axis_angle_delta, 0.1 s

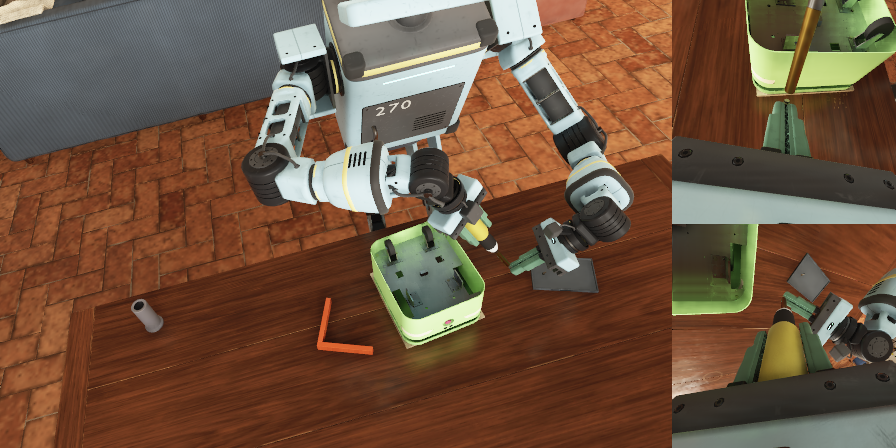R 525 -3 1042, 8 48 -87, -52 77 37, 36. L 542 93 889, -13 -73 -67, -98 18 0, 2. Base. Camera 1095 -323 1862, -64 5 -77, 23 97 -13

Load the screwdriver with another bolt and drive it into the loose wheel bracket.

right position: 0.0 0.0 0.1; rotation: 0.81 -0.59 0.00 0.1; gripper: 2.6
left position: -0.1 -0.3 0.8; gripper: 0.0
base: 0.0 0.0 0.0
